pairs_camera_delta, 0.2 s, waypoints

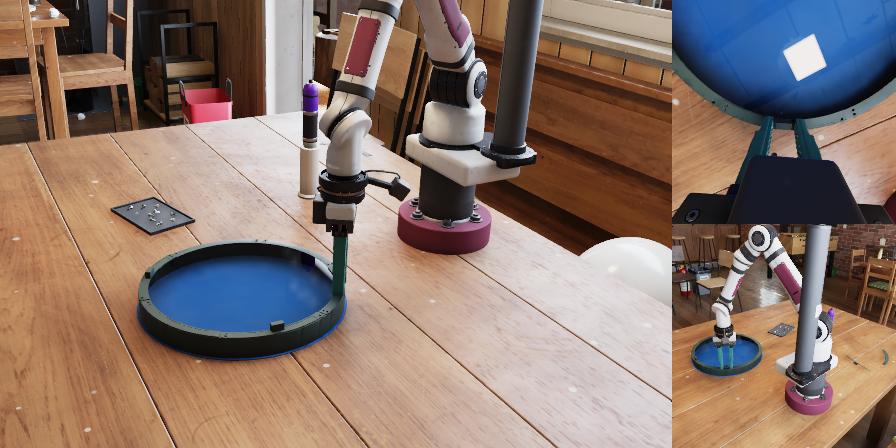R 5 86 1127, -3 91 41, 9 -41 91, 25. Camera 585, 3 -91 -41

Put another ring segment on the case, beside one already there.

position x=-1 y=-7 z=-1 rotation rx=+0.0 ry=+0.5 rz=+0.2
